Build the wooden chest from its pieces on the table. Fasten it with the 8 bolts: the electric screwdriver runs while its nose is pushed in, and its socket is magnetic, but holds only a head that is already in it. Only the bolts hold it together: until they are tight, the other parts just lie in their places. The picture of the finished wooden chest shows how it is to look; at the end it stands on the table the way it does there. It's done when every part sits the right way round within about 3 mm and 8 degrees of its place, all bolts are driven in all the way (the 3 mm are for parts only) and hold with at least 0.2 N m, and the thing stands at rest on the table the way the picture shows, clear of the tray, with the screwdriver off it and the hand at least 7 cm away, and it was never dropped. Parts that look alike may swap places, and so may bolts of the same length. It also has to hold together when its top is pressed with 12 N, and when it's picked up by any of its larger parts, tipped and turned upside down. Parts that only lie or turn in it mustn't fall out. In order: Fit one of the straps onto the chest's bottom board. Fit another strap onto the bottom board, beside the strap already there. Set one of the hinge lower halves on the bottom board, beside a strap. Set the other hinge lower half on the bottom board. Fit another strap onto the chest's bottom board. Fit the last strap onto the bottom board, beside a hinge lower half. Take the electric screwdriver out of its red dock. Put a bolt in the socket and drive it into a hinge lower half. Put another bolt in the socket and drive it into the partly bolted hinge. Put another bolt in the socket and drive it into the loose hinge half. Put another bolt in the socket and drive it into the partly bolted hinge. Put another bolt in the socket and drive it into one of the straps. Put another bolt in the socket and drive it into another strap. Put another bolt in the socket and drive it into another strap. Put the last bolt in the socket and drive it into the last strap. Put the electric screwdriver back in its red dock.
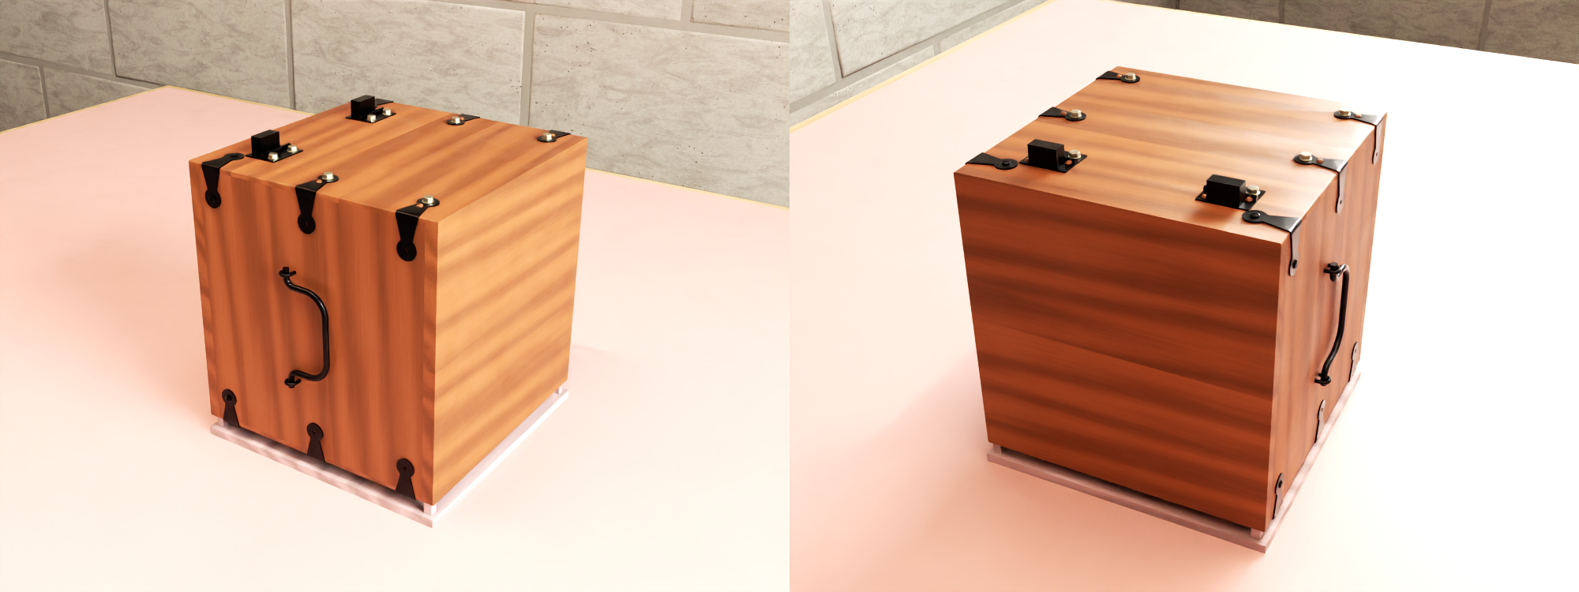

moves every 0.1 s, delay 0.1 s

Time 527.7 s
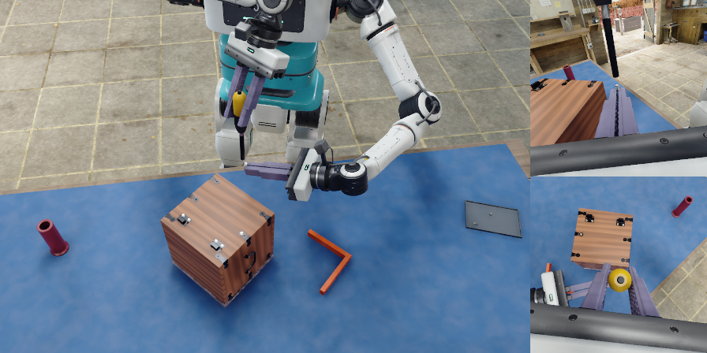C552 R484679431470590468426499567030e433616478 L487722433409526532533500594002e598706467

L496498502
hold
hold
hold
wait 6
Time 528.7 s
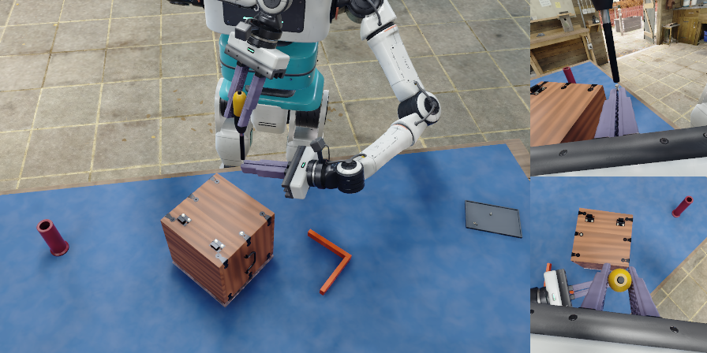C552 R484679431470590468426499567030e433616478 L485721434409526532533500594002e598706467

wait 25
R500500500
R500501499
R500503500
R500503501
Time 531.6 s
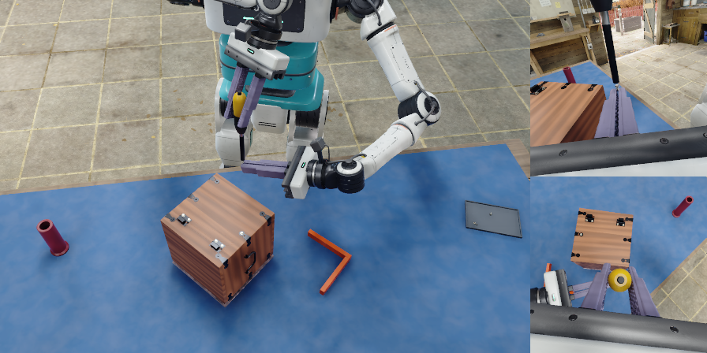C552 R484680431470590468426499567030e433617478 L485721434409526532533500594002e598706467

R499502501
R500502501
hold
R501501500500498500500
